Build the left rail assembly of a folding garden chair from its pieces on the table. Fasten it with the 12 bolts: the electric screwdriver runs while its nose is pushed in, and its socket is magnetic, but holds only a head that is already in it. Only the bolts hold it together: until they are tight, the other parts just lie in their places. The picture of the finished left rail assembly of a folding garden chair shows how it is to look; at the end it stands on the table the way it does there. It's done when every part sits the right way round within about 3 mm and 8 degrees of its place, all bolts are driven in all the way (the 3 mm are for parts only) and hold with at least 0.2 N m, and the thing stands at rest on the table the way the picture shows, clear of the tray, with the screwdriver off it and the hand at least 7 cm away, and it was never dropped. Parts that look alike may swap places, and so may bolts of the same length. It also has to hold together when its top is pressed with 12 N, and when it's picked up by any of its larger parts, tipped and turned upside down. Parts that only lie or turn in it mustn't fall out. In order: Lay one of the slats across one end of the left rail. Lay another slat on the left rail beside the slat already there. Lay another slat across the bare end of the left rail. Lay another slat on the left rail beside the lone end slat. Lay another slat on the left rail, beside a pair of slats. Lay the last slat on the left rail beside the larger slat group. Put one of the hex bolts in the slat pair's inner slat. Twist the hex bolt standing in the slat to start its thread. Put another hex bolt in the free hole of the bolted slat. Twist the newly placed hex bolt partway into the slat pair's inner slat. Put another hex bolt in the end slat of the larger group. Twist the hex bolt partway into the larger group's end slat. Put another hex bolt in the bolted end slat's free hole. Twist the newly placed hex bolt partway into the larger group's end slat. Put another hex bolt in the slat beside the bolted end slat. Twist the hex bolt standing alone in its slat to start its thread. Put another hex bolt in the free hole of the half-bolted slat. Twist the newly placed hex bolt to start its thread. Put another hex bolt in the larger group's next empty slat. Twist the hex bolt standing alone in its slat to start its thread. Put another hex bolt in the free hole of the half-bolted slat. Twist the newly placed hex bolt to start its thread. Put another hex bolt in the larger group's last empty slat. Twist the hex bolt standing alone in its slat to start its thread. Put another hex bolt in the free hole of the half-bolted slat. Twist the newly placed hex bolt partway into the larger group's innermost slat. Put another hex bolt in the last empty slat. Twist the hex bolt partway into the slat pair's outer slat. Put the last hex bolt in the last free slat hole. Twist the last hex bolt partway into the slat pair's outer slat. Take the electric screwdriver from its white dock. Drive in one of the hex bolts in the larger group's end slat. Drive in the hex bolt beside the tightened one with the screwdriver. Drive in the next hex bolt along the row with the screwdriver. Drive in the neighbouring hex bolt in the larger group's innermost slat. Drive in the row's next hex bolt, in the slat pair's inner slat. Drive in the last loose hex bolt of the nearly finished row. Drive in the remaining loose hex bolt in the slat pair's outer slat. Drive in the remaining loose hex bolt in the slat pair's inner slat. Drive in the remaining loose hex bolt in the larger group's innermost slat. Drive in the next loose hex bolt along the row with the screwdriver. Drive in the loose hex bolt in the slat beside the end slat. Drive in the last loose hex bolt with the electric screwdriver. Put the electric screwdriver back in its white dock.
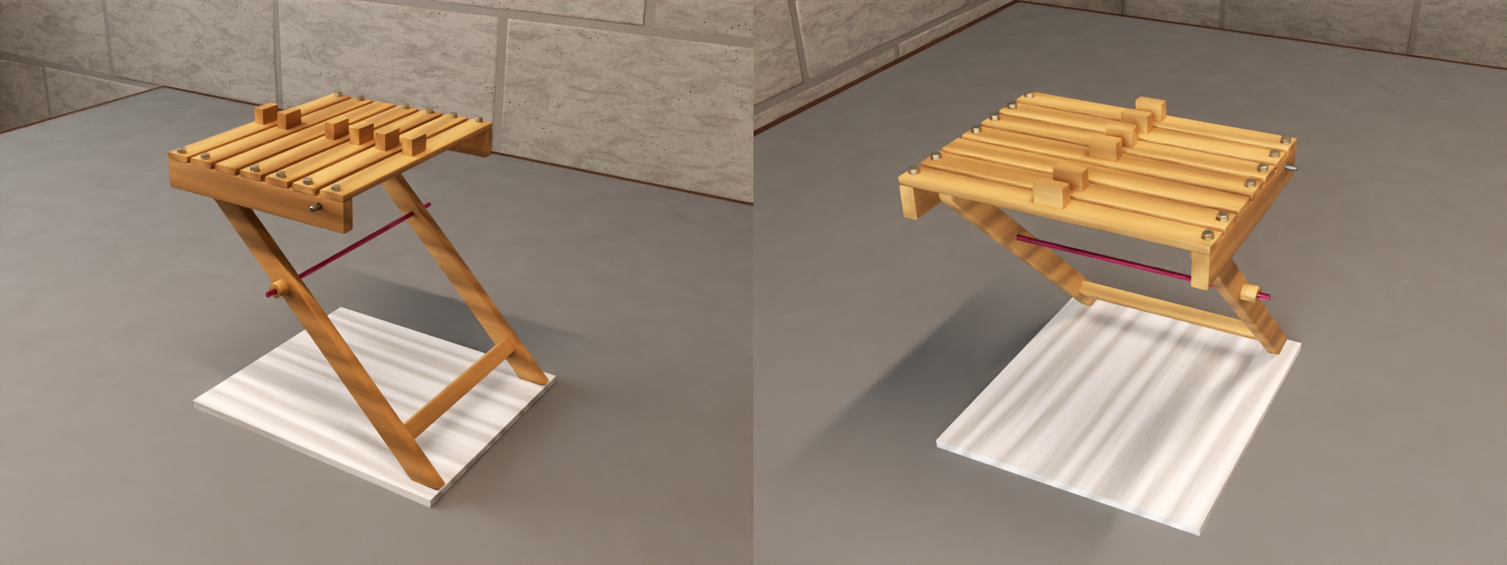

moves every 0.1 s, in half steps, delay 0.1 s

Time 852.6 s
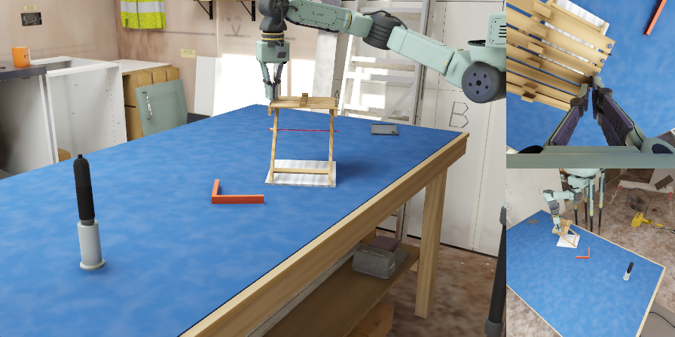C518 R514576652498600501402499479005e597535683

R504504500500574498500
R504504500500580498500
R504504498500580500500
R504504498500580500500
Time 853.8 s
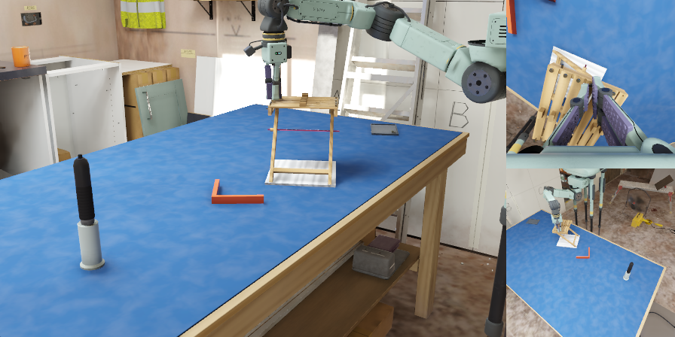C518 R515576650501600502489498599005e598528680

R500506496498578498500
R500506496500576500500
R500506496500554500500
R500506498500524498500
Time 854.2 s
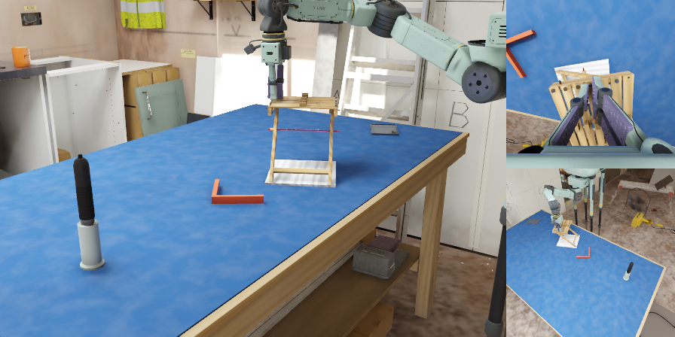C518 R515576650501600501538499592005e599525679

hold
hold
hold
hold
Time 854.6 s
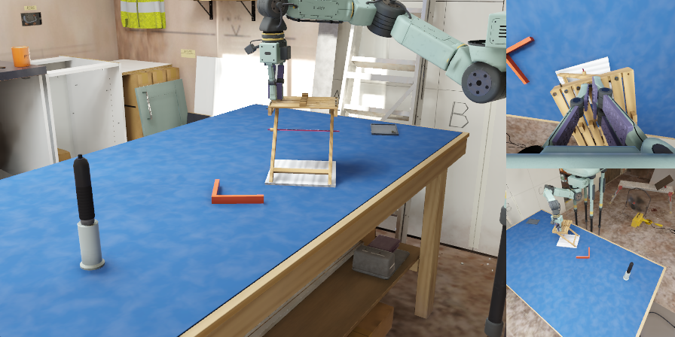C518 R515576650502600501540499592005e599525679

hold
R500506500500502500514
R500506500500502500506
hold
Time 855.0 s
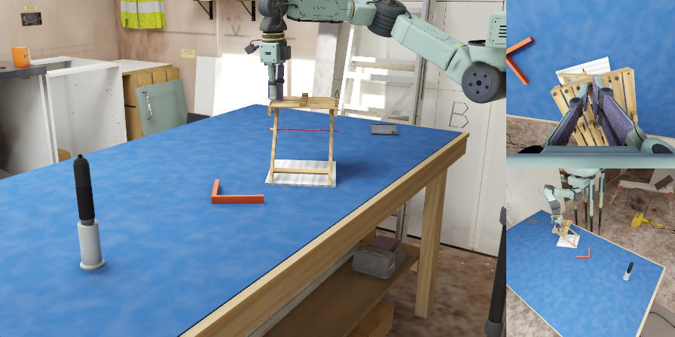C518 R515576650502600501541498591015e599525679

hold
hold
R502498500498490500500
R502496500498478500500
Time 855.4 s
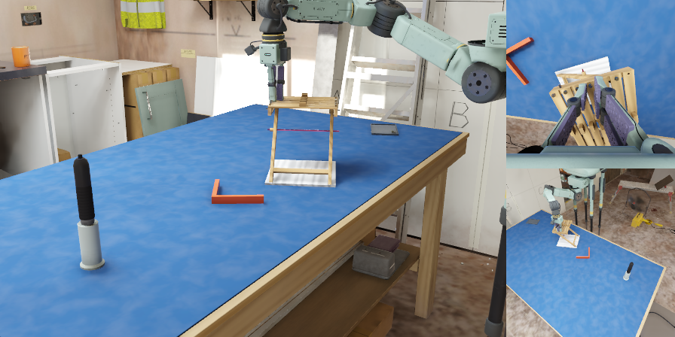C518 R515577650502600500538499592012e599526679

R500496502500460500500
R500498502500442500500
R500500502500432500500
R500500504500430500500
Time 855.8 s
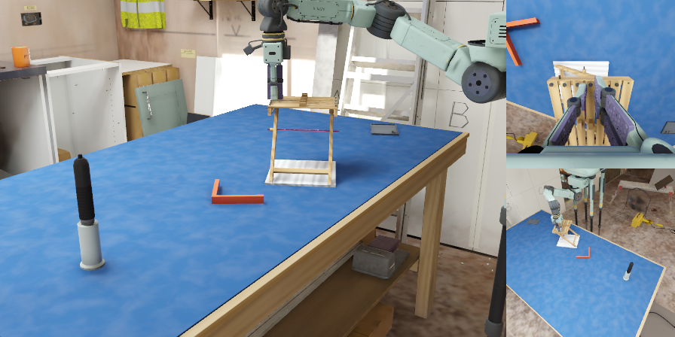C518 R516576650502600501501499600012e598528680

R500500504500430500500
R500500504500428500500
R498500504500428500500
R498500504500430500500
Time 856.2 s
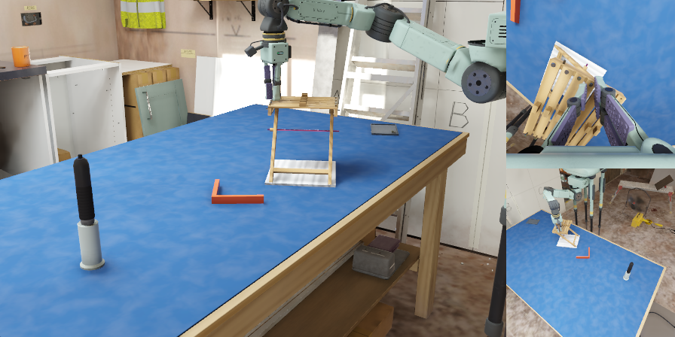C518 R515576651501600501451500587012e598530681

R498502502500430500500
R498500502500428500500
R496500502500428500500
R496500502500430500500
